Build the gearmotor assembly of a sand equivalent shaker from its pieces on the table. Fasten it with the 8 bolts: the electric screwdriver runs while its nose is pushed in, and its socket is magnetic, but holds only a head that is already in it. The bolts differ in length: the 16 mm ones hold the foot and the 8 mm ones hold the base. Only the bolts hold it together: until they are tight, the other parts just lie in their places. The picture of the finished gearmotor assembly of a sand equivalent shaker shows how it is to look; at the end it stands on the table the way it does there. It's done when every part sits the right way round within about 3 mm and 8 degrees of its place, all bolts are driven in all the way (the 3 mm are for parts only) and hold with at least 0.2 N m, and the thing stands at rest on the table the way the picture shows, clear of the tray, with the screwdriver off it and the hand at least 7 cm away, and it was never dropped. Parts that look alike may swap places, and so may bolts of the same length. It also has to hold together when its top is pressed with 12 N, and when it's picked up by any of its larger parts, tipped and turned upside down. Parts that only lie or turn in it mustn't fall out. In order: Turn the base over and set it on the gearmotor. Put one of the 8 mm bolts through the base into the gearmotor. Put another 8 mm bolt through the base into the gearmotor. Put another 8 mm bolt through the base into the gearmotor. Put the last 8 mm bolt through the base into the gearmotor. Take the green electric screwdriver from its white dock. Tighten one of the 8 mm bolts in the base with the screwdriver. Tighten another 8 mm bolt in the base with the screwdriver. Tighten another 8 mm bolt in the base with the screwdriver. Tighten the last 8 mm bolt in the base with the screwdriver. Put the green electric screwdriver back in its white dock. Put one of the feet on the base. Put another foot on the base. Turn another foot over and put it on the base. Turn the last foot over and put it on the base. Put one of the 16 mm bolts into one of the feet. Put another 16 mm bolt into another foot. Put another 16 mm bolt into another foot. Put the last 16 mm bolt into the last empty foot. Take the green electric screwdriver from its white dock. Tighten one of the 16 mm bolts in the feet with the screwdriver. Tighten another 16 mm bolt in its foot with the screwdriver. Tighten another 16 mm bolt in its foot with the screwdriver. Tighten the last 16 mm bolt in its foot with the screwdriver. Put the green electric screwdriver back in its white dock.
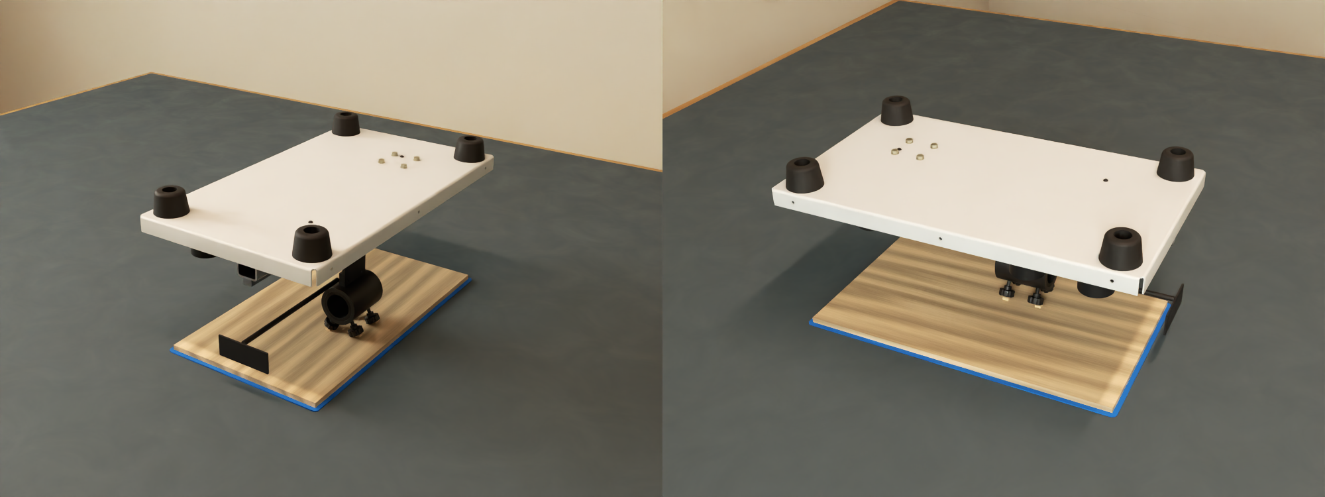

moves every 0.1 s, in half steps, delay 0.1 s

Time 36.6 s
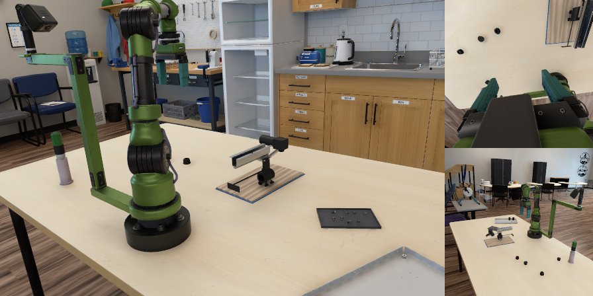C519 R459541539499600500577501436094e454494462

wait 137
R504494496498502500500
R510488490498504502500
R525492471494508504500
R542500450488516506500
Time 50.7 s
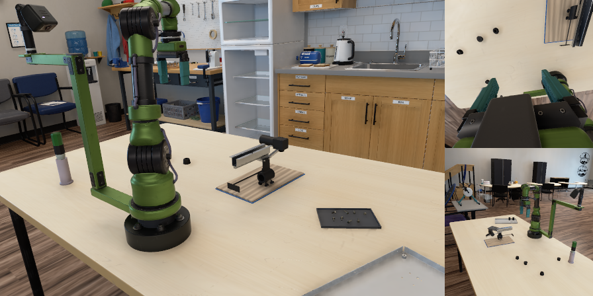C519 R462539536498600498575500434094e454494461

R556510436486520509500
R563516428484524509500
R565520424482524509500
R565524422484524507497
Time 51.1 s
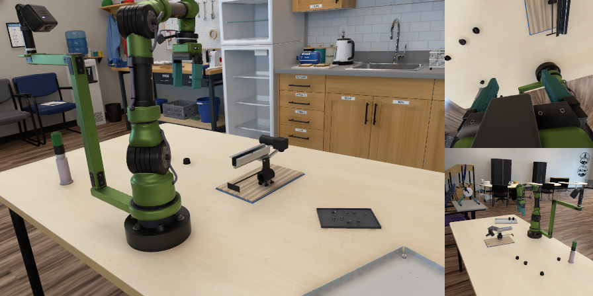C519 R475542521490599487562496422094e455493455

R565526422484524505500
R565526422484524505492
R563528424486526505500
R561530424486526503494
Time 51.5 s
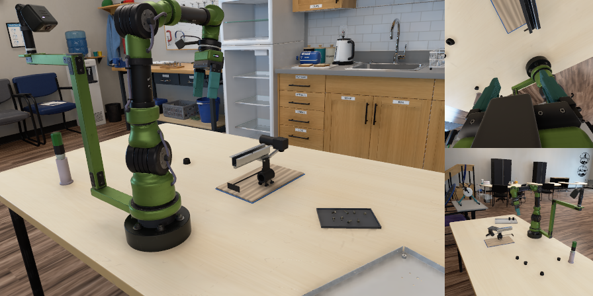C519 R490548503483596480546490412086e456493451

R559530422486524501500
R559528422488524498495
R559528420490526498500
R557530420490526498495
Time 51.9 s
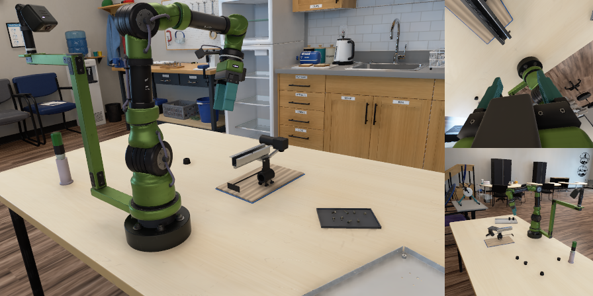C519 R503555486478594475529482406075e456493450

R555530420492526496500
R553532420496528494495
R551532418498528492500
R549532418500530492495
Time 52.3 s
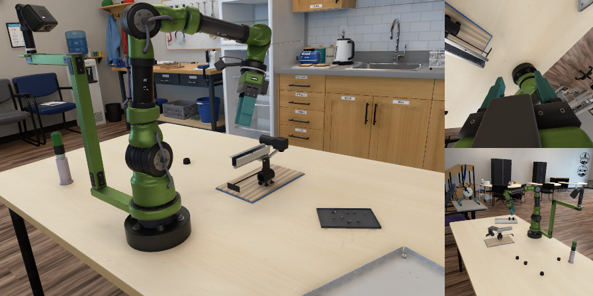C519 R515562467476594477507478403065e458493450

R547530418502532492500
R545530416502530490495
R543532414504532488500
R543532416506534488494
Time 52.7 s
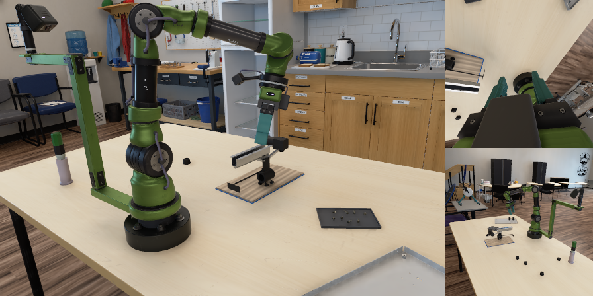C519 R525569449477596485482480404055e462493452

R543532416506534490500
R543530414504534490495
R543530414504536488500
R543530414504536488495
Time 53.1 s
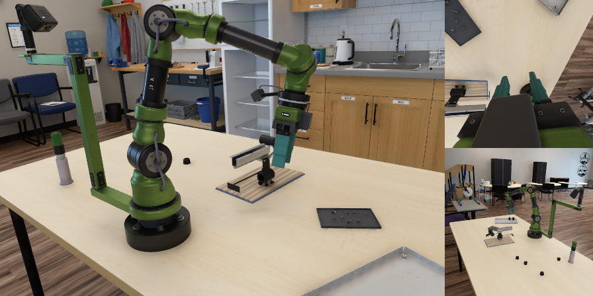C519 R534576430482598494455486412044e473496456

R543530412500536488500e572524511
R545530412498536490500
R545530414496538490500
R545530412494538490500
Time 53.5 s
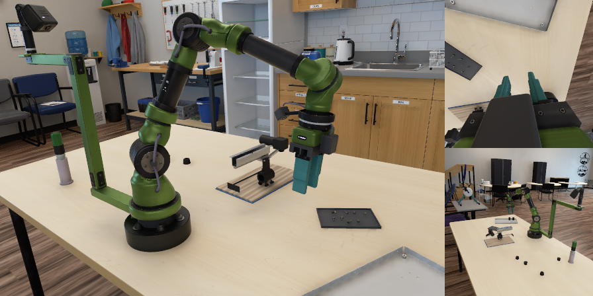C519 R543583410488599497431490428039e490502456

R547532414492538488500
R549534414488538488503
R551534414486538489500
R551534412486536489500
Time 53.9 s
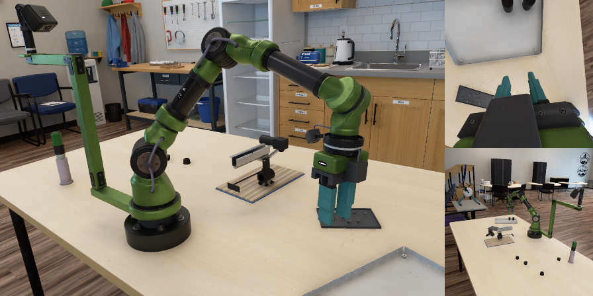C519 R553590390494599492413490452042e505512450

R551534414485536487495
R553536416483536487500
R553540416483536487500
R549546418483534485500
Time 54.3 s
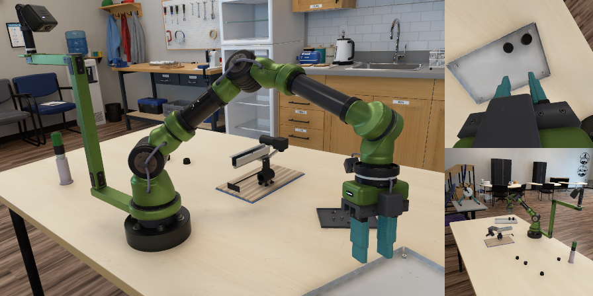C519 R564598371498598481402494479037e516526441

R538550437485526487500
R527554459490516492500
R515546479
R508534494
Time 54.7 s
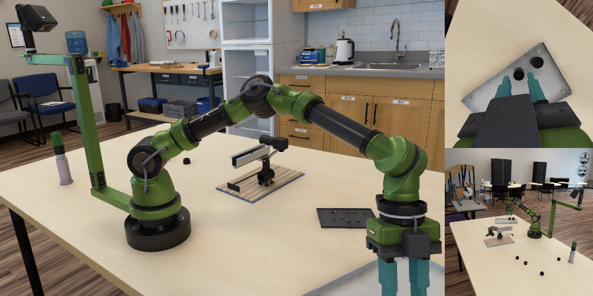C519 R569609360501597474400499493037e522536436

R504518500500500498500
hold
hold
hold
R500500500
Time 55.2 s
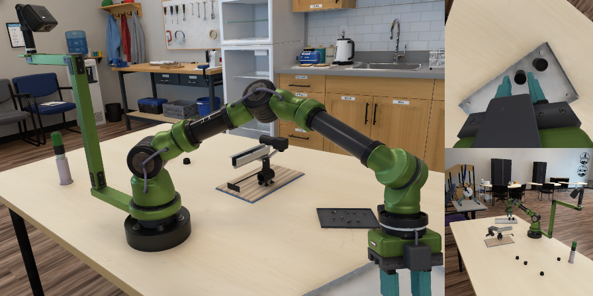C519 R569611360502597474400500493037e522537435

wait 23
R500502500
R498508502
R496518502
R498532498
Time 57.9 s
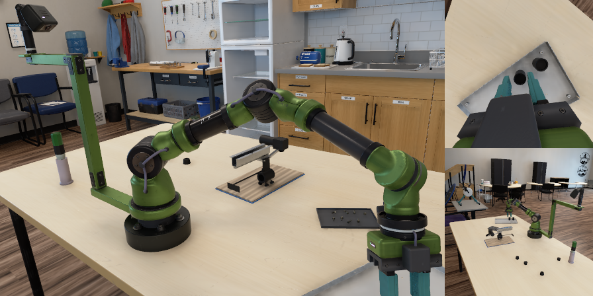C519 R569613360502597474400500493037e522538436

R500538494
R500534494
R500526496
R500518498
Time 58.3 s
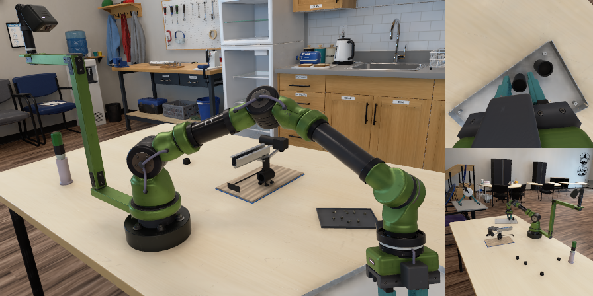C519 R569621359501597474400500493037e524541434

R500512498
hold
hold
R502500500500500500463
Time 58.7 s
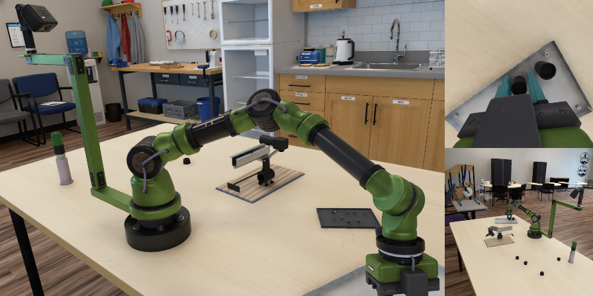C519 R569622359501597474400500493037e524542434

hold
hold
hold
hold
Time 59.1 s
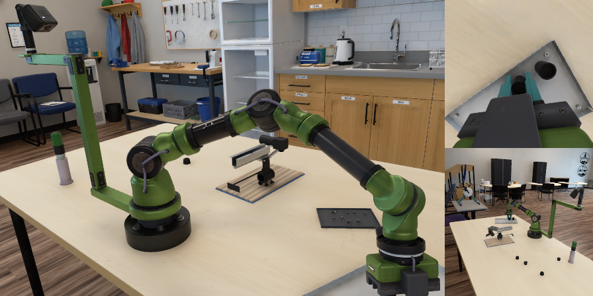C519 R569622359502597474400500493028e524542434

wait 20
R500498500
R500492500
R500480500
R500462504496500496500
R500442510492498490500e489462536
R499434516485494485500
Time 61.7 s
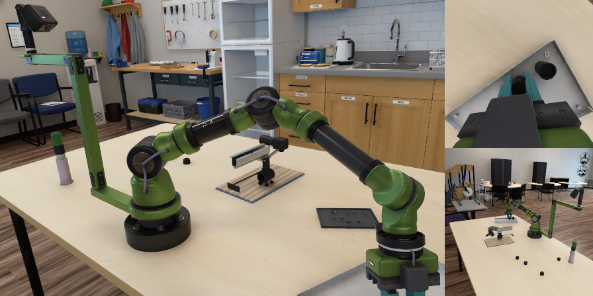C519 R569617360503596471400501493028e523538438

R497436522479492481500
R497442526475494479500
R499444528475494479500
R499446528475492479500
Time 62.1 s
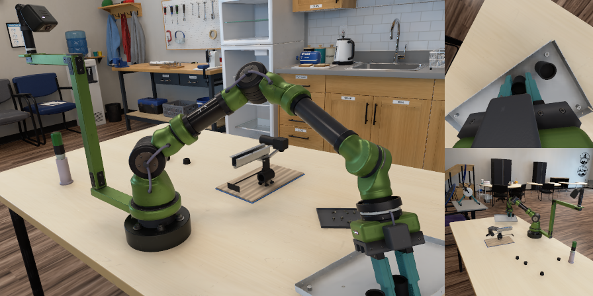C519 R569604364519587455402514486028e516525453

R499450528475492479500
R499454528475492477500
R501456528475492477500
R501458526475492477500
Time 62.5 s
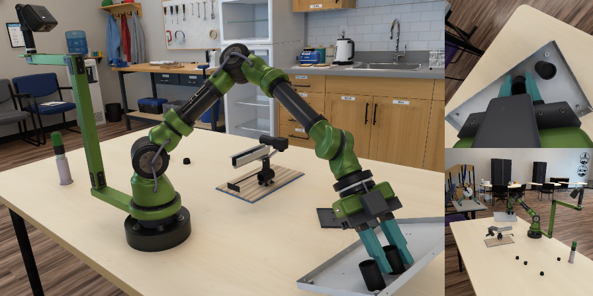C519 R568594370536571440407527476028e507516463

R503460528475492477500
R503464528475492477500
R505466528475492477500
R505470526475492477500
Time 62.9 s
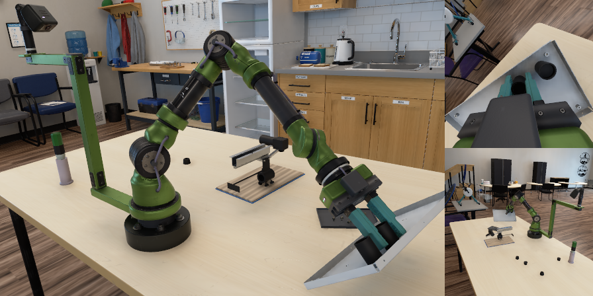C519 R569586376550550430414537465028e499509464

R507474526475492477500
R505478526473492477500
R505480526473492477500
R503484522475492477500
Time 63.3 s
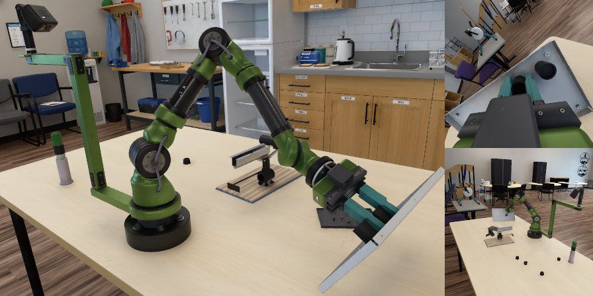C519 R569581382561526425423542452028e500511467

R503486522475494475500
R503490522473496475500
R501492522473494477500
R501496518473494477500
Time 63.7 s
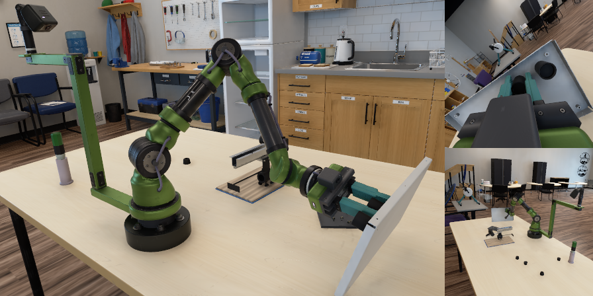C519 R570579387566499425433545440028e508521473

R501504518473496477500
R501514514481498485500
R498518506490498492500
R500516502
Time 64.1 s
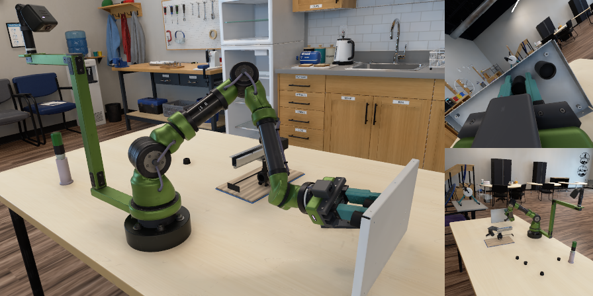C519 R570581390567478429441542431028e516535478

R500514500498500496500
hold
R500500498
hold
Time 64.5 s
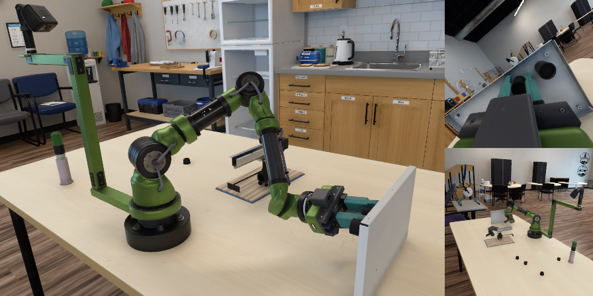C519 R570584390567476430442542430028e517538479

hold
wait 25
R500500500
R498502500500500496500
R498504498
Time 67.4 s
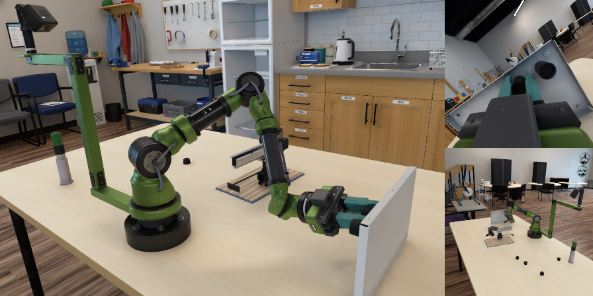C519 R569584390567476429442542431028e517538479

R500506498502500496500
R500506500
R500504500
hold
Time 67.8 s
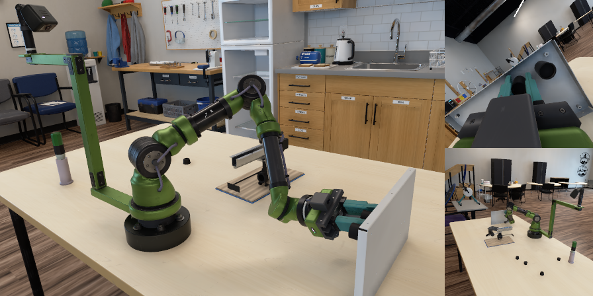C519 R569586390566476429442543431028e518540479

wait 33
R500502500500500500515
R500502500500500500509
hold
hold
R500502500
hold
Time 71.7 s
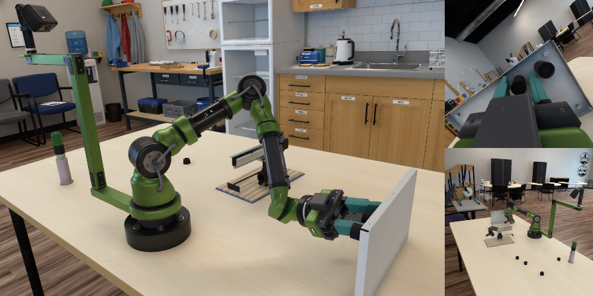C519 R569586390566476429442543431037e518540479

hold
hold
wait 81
R498500500
R492502506
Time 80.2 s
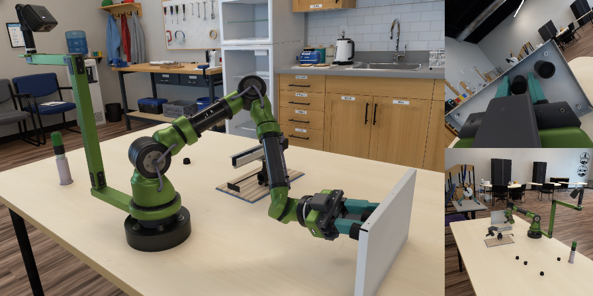C519 R569586390566476429442543431037e518540479

R487502515
R473504529
R460506542500500502500
R466492541498500512500e469464521
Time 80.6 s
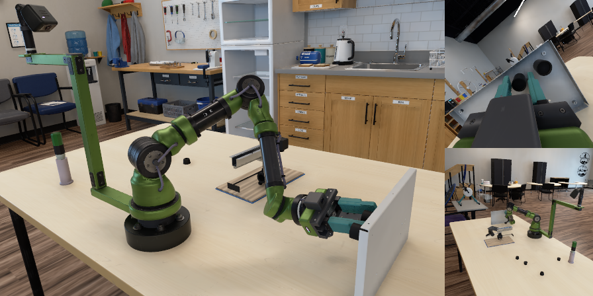C519 R565587395567476429442543431037e515540485

R481474533497500524500
R497468520497498536500
R508466512496494546500
R516468509494490548500
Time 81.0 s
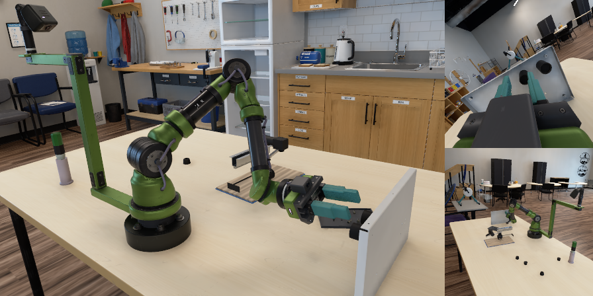C519 R561582401571490431435528429037e503520481

R520472507492488548504
R520474503492488548500
R518474503492486546500
R518476501492482546500
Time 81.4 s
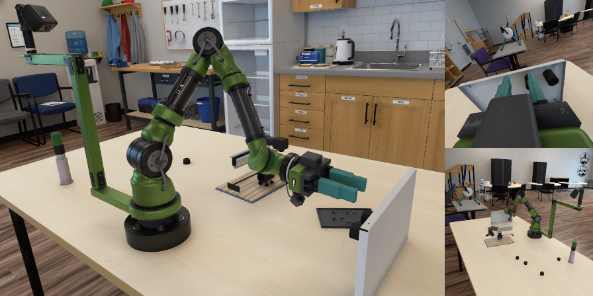C519 R566575403577514437437500423039e487504471

R516480499492480548500
R516482497492480548500
R514484497492478548500
R512488498494476546500
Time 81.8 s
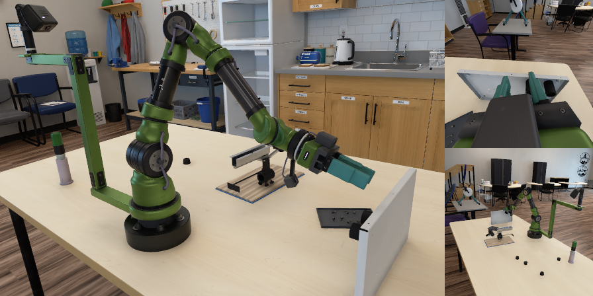C519 R570570402576538447454475415041e475497463

R512492498494476546500
R512492496494474546500
R510494494496474546500
R508496494498472544500
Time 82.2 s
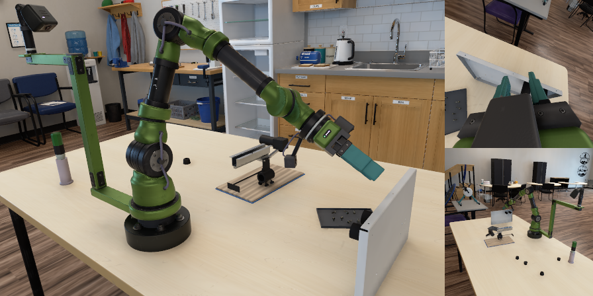C519 R573568402568562459483459410041e475496458

R508496496500472542500
R506496494500470542500
R506500496502468542500
R506504496502468542500
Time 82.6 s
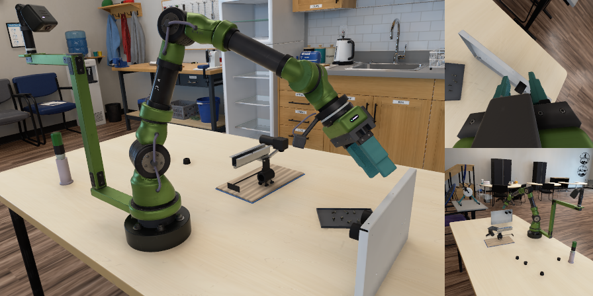C519 R575568401552581472517458411041e481498453

R506504496504468542500
R506504496505468540500
R506506496507466538500
R506508496509466538500
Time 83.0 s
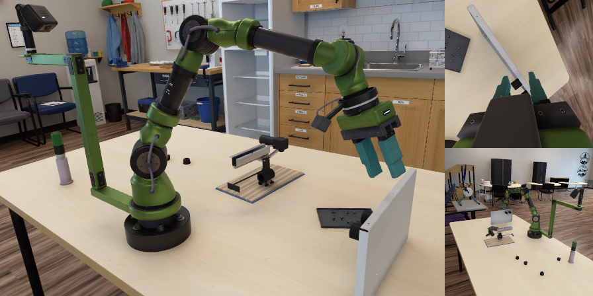C519 R577568400530594485550472418041e495505448

R506510494511466538500
R504520496511470534500
R504530498511474528500e557558470
R504530500509484518500
